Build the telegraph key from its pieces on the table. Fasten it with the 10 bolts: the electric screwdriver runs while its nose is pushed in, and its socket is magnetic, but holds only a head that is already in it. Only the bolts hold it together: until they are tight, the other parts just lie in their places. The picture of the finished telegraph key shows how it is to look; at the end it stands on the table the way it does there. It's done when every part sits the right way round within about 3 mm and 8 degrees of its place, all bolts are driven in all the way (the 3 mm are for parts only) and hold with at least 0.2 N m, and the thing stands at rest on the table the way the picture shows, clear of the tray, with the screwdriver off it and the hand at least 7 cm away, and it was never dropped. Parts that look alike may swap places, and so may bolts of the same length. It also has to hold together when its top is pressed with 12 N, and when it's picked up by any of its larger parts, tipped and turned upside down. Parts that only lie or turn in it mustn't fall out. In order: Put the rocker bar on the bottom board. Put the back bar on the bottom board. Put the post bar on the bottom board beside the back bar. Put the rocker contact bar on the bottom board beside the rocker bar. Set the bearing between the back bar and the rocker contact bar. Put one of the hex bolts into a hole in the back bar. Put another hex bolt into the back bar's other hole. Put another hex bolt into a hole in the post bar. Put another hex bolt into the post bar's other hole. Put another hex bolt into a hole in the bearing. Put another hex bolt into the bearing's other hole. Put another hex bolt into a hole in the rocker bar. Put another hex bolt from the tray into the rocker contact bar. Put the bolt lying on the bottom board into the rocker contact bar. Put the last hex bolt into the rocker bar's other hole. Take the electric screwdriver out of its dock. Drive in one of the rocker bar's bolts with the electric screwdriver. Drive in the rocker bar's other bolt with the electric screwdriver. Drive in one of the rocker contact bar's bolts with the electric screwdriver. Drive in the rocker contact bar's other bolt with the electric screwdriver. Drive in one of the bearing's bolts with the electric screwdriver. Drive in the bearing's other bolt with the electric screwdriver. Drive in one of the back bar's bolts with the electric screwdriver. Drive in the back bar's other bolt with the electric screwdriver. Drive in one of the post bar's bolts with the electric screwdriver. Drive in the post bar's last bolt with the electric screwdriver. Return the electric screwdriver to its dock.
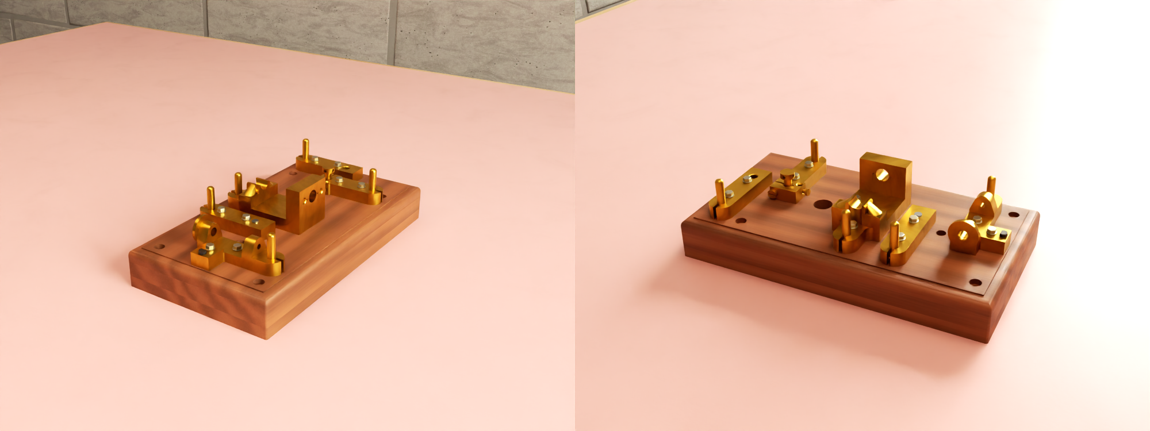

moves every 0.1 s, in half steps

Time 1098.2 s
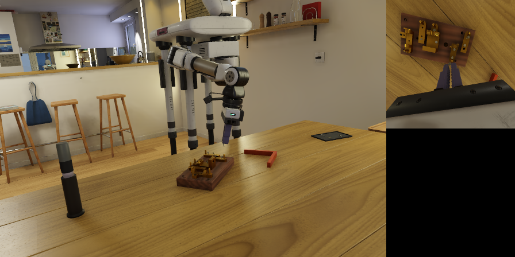C514 R522575485477597504505497600006e486498557

R410504452500540527500
R410506449502538526500
R416512449503536524500
R426516454506534522500
R448524469505526517500
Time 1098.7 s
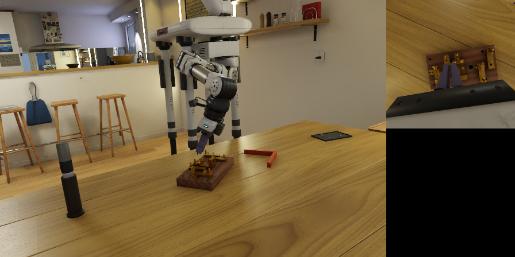C514 R499577472461590519539498592006e496504547

R472538485504514510500
R489540494501504504500
R497532497
R500518497
hold
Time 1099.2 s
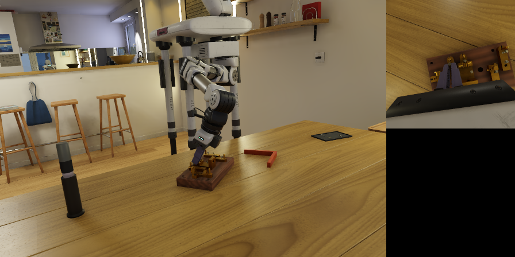C514 R497585471459589521543498591006e500510543

hold
R501500501
hold
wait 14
R499502501500502500500
R497506503
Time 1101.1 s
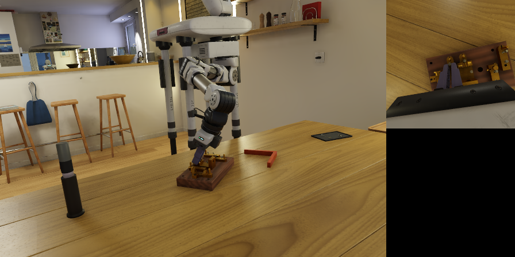C514 R497585471459589521543498590006e499510543

R497506503
R499506501
hold
R500504500
R500504500
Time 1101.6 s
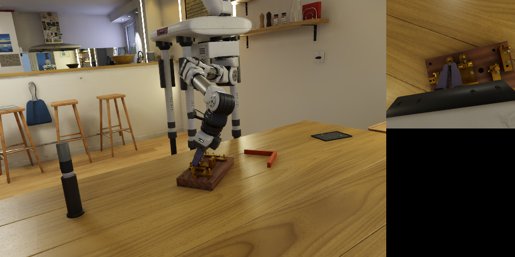C514 R497587471459589521543498590006e499511543

R500504500
R500504500
R500504500
R500504500
R500506500
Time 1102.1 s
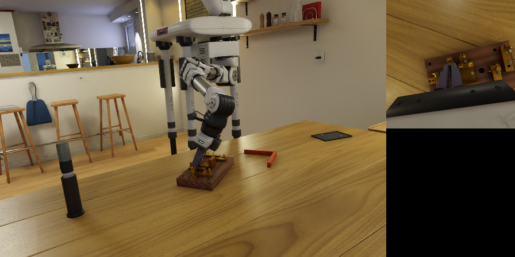C514 R496588471459589521543498590006e499512543

R500506500
hold
R500502500
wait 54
R500500500500500500514
R500500500500500500504
R500494500
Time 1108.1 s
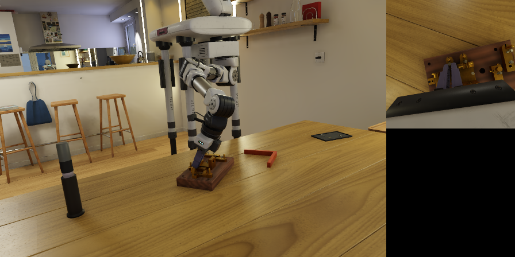C514 R496588471459589521543498590006e499512543

R500484500
R504472502
R511462506497496497500
R525460512496488493500
R544466525496478487500
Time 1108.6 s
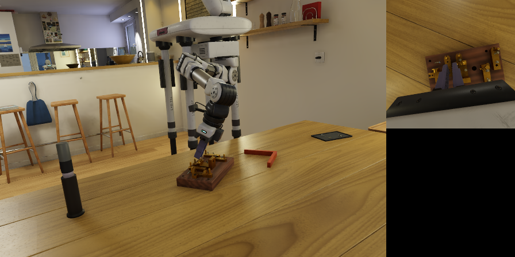C514 R499581473460590518539499592010e497506546

R566474534495470483500
R583482541494464478500
R591486547495462477500
R593490548497462476500
R593492548498460474500
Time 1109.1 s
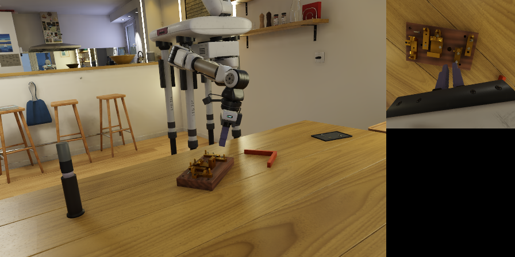C514 R523576485477597502503499600010e487497555

R593494548501460475500
R591494550504460475500
R590498551505460473500
R590498551507460475500
R588496549508460476500
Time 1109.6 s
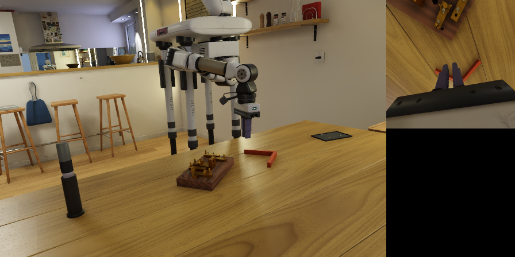C514 R548574499499600501466499594010e483499559

R588498549511460476500
R588500552512460478500
R590504554512460478500
R591504552515462478500
R591502550517462480500
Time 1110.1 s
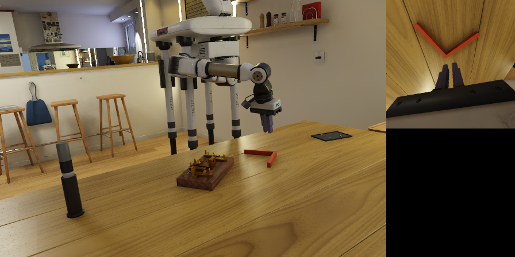C514 R572575513517597516433499575010e486507553

R590502548516460482500
R590502548518460484500
R587502548519460485500
R585502549520460487500
R588498549522460488500e579544456
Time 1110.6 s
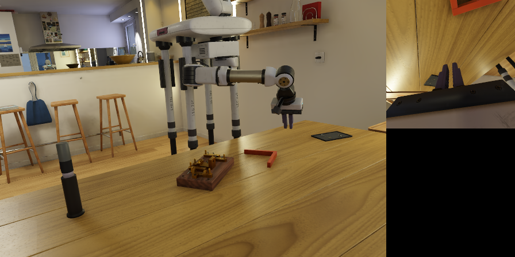C514 R594575525519591537412499548010e501516542

R591498550523460490500
R593500548524462491500
R593502545524462494500
R593506545523462495500
R591506547521462497500
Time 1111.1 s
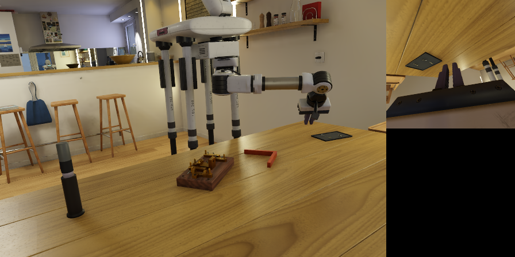C514 R621575539505577564400499508010e530526532

R585506549523462498500
R584506548523462501500
R584512542523462501500
R580516538521464502500
R573518536518468505500e640506543
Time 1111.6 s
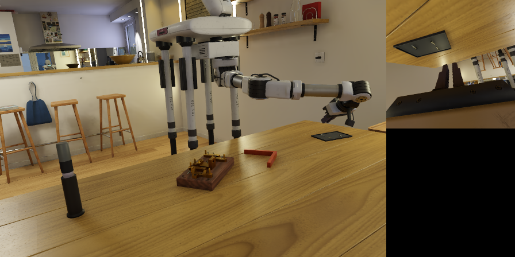C514 R644578551479562576404500473010e568533535

R559524533515474505500
R538532524508484503500e582504536
R519536515504492502500
R507524505
R500516500
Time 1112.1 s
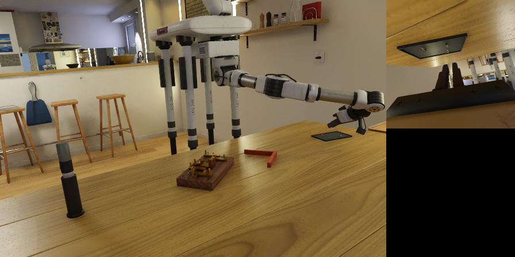C514 R651585556469556577407500462010e587535543

R499508499
R500504500
hold
hold
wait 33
R499514501500498500500
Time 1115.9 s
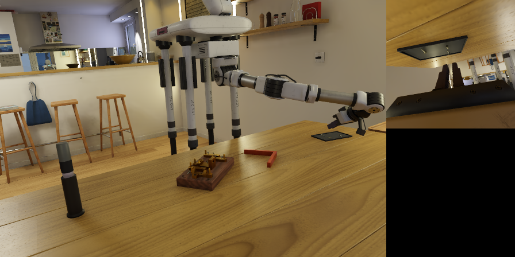C514 R651586556469556577407500462010e587536543

R497538500
R499546501
R499538501
R499524499
R500516500
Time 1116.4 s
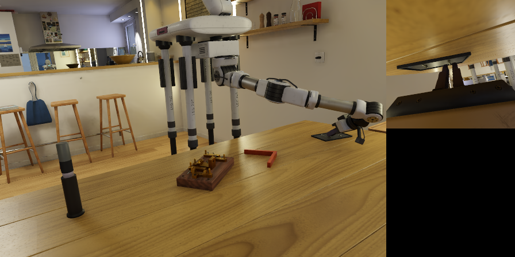C514 R651596556468556576408500462010e589540545

R500510500
R500506500
R501504499
R500504500500498500497
R500502500
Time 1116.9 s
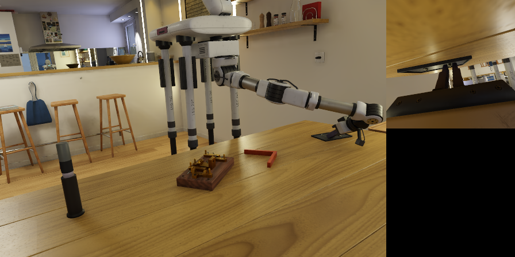C514 R651597556468556576408500461010e589541546

R500500500500500500507
R500500500500500500497
hold
hold
R500500500500500500507
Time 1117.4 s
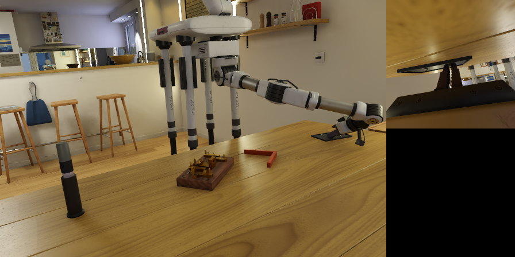C514 R651597556468556576408500461006e590541546

R500500500500500500507
hold
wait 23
R500498500
R500488500
R500474500
